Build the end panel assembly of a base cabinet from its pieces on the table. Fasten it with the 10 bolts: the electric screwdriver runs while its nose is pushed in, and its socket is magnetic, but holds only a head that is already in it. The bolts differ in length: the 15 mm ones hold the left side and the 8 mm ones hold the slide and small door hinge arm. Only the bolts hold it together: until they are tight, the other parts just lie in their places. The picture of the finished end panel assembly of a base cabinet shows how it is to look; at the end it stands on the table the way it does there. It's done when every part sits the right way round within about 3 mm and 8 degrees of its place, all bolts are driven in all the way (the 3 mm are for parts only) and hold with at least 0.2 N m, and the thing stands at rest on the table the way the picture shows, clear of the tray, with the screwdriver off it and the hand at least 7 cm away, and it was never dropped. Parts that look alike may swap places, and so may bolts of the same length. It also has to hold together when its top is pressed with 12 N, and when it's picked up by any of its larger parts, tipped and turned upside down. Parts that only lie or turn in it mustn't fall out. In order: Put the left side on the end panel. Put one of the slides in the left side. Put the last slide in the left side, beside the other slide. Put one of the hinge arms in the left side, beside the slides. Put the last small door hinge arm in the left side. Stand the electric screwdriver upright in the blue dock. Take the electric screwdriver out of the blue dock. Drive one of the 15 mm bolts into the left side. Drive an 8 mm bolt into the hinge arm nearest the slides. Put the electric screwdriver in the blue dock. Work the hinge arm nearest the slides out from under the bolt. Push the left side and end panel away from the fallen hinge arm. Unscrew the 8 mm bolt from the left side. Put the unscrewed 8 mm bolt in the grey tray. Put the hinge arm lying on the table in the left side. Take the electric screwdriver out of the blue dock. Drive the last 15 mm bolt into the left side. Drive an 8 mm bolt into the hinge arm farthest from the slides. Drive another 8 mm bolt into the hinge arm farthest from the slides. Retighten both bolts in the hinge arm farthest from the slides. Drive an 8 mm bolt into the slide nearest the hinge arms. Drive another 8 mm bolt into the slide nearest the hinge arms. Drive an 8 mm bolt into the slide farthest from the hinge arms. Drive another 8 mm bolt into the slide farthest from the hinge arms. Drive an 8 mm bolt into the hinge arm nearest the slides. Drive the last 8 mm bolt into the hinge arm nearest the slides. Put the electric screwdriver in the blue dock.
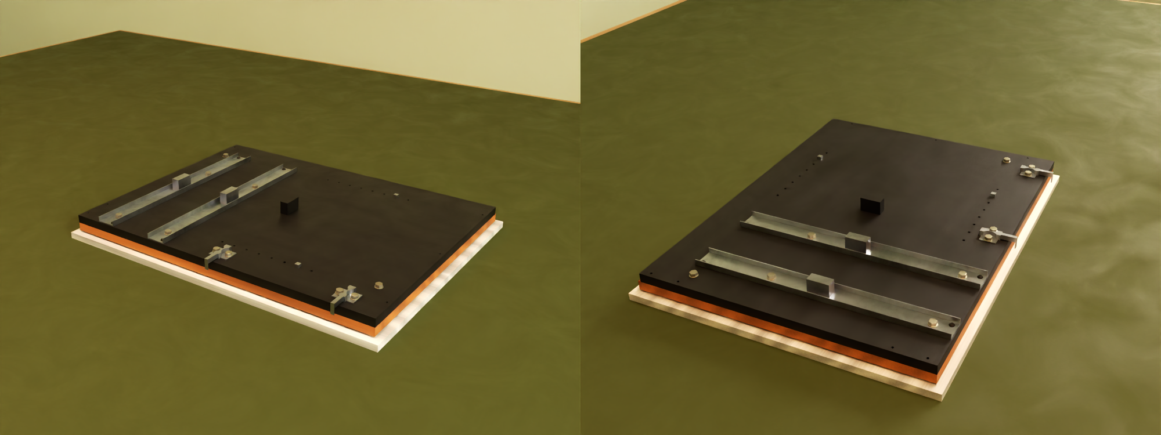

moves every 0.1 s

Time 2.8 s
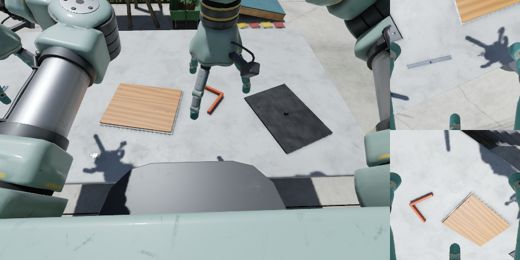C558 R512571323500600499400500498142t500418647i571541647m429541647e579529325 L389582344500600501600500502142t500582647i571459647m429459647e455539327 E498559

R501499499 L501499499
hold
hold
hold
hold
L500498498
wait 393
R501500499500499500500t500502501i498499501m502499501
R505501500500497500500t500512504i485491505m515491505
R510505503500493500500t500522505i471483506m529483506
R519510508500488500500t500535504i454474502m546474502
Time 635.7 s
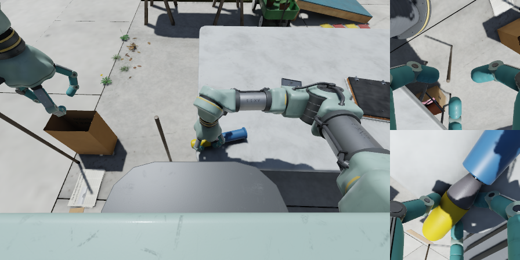C559 R510646326500600500528500404042t500471646i527517645m479516644e579582318 L413585323500600499400500501044t500530633i526485632m474485633e363537275 E500559

Rt501539477
Rt501539477m507474492
Rt501539477
Rt501539477
Rt501539477
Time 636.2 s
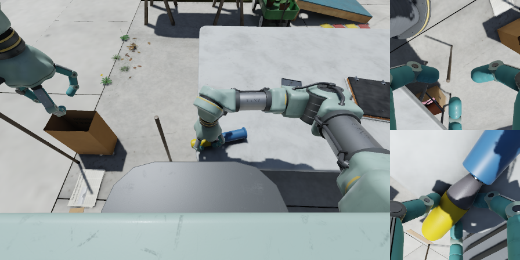C559 R510646326500600500528500404042t500471647i527517645m478515644e579582318 L413585323500600499400500501044t500530633i526485632m474485633e363537275 E500559

Rt501539477
Rt501539477
Rt501539477m507475492
Rt501539477
Rt501539477
Rt501539476m506475491
Rt501539476
Rt501539476
Rt501539476m506475492
Rt501539476
Rt501540476
Rt501540476
Rt501539476
Rt501539476m505475492
Rt501540476i472469477
Rt501540476
Rt501540476
Rt501540476
Rt501540476
Rt501540476
Rt501540476
Rt501540476
Rt501540476i473469478
Rt501540476
Rt501540476
Rt501540476
Rt501540476
Rt501540476
Rt501540476
Rt501540476
Rt501540476
Rt501540476
Rt501540476
Rt501540476
Rt501540476
Rt501540476
Rt501540476
Rt501540476
Rt501540476
Rt501540476
Rt501540476
Rt501540476
Rt501540476
Rt501540476
Rt501540476
Rt501540476
Rt501540476
Rt501540476
Rt501540476
Rt501540476
Rt501540476
Rt501540476
Rt501540476
Rt501540476
Rt501540476
Rt501540476
Rt501540476
Rt501540476
Rt501540476
Rt501540476
Rt501540476
Rt501540476
Rt501540476
Rt501540476
Rt501540476
Rt501540476
Rt501540476
Rt501540476
Rt501540476
Rt501540476
Rt501540476
Rt501540476
Rt501540476
Rt501540476
Rt501540476
Rt501540476
Rt501540476
Rt501540476
Rt501540476
Rt501540476
Rt501540476
Rt501540476
Rt501540476
Rt501540476
Rt501540476
Rt501540476
Rt501540476
Rt501540476
Rt501540476
R501498499500500501500t501540476
R502496499500500502500t501540476
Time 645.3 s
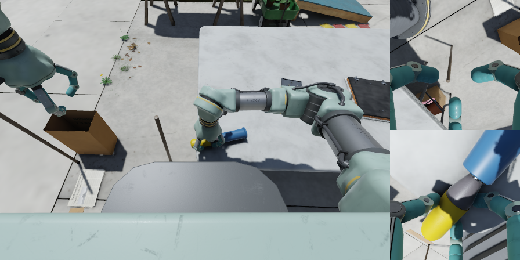C559 R510646326500600500528500404042t500471646i526517645m478515644e579582318 L413585323500600499400500501044t500530633i526485632m474485633e363537275 E500559

R503492499499500504500t501540476
R504488499499500507500t501540476m506475492
R505484499498500510500t501540476
R507480500498501512500t501540476
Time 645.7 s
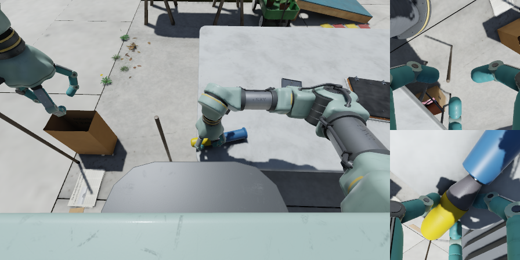C559 R512644330494600499528500404042t500470646i526517645m477514645e585582320 L414584328500600499400500502044t500530633i526485632m474485633e364537281 E500559

R508478500498501513500t501540476
R509477501498501514500t501540476i474469479
R509475501498501514500t501540476
R510475502498501514500t501540476
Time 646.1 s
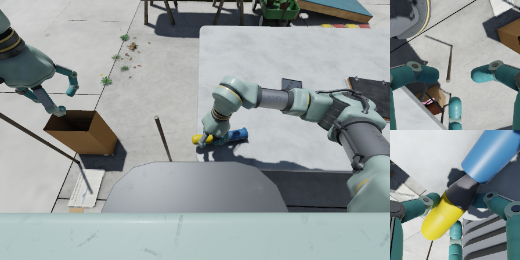C559 R513639330480598496528501404042t500470646i526516645m478514645e593583315 L414584328500600499400500502044t500530633i526485632m474485633e364537280 E500559

R511475502498501514500t501540476m507475491
R512476502497501514500t501540476
R513476503497501515500t501540476
R513476503497501515500t501540476
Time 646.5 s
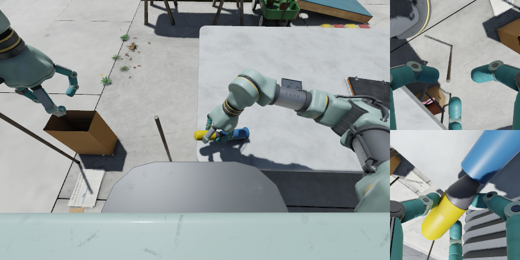C559 R515634331466594493528502404042t500470646i526516645m478514645e601584310 L414584328500600499400500502044t500530633i526485632m474485633e364537281 E500559

R515476503498501515500t501540476
R516476503498501514500t501540476
R516477503498501514500t501540476
R517478503498502514500t501540476
